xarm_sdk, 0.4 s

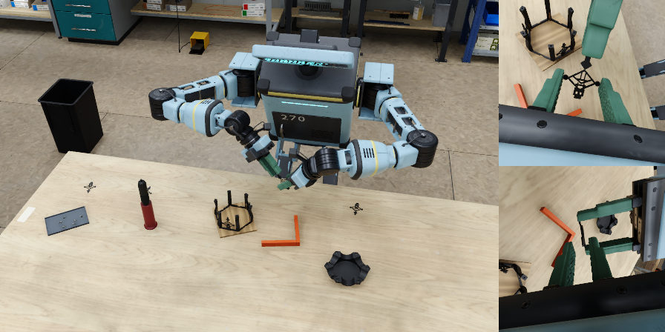R 438 -61 980, 24 66 -71, 24 66 71, 20. L 454 -20 953, -25 -65 -72, -94 35 1, 47. Base. Camera 1745 185 2098, -75 -19 -64, -23 97 -3
right.set_servo_cartesian([438.0, -60.5, 980.1, 135.1, 0.0, 159.9])
right.set_gripper_position(152)
left.set_servo_cartesian([453.7, -20.1, 952.9, 179.3, -44.3, -109.9])
left.set_gripper_position(366)
base.move(0.0, 0.0, 0.0)

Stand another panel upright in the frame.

right.set_servo_cartesian([443.9, -43.7, 964.4, 135.0, -0.4, 159.3])
left.set_servo_cartesian([454.1, -19.8, 952.7, 179.3, -44.3, -109.9])
left.set_gripper_position(329)
